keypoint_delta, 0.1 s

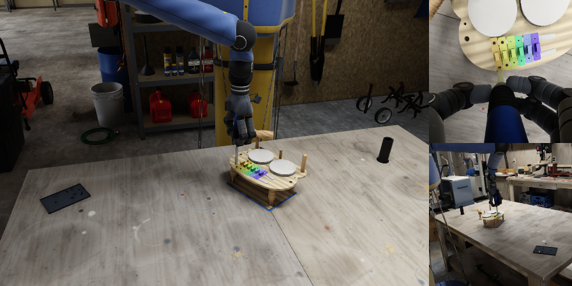R 78 593 1046, -2 100 -4, 44 -3 -90, 14, tips 0 -21 158, 15 16 160, -15 16 160. Base. Camera 793, 0 50 87, 100 0 0

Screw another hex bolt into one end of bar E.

R501504502506500486494500511t500516490i500484490m500488495 B500500500
